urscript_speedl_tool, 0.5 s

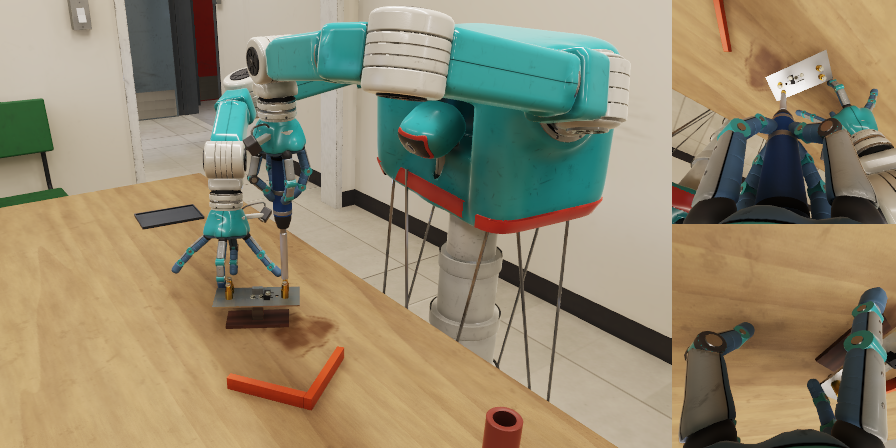R -195 516 991, 0 98 -22, -4 -22 -98, 85, tips 0 -49 123, 92 0 112, 0 49 123, -96 0 108. L -87 331 924, 1 100 2, -91 2 -42, 22, tips 0 15 120, 19 0 121, 0 -20 122, -17 0 122. Base. Camera 1315, 0 38 92, 100 -1 0

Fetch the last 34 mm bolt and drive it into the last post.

speedl(in_tool([0.000, 0.000, 0.000, 0.00, 0.00, 0.00]), a=5) # right
rq_move(82) # right
set_thumb([0.000, 0.000, 0.000]) # right
set_index([0.000, 0.000, 0.000]) # right
set_middle([0.000, 0.000, 0.000]) # right
set_ring([0.000, 0.000, 0.000]) # right
speedl(in_tool([-0.001, 0.001, -0.003, 0.00, 0.00, 0.00]), a=5) # left
rq_move(241) # left
set_thumb([0.000, 0.000, 0.000]) # left
set_index([0.000, 0.000, 0.000]) # left
set_middle([0.000, 0.000, 0.000]) # left
set_ring([0.000, 0.000, 0.000]) # left
set_base([0.000, 0.000, 0.000])
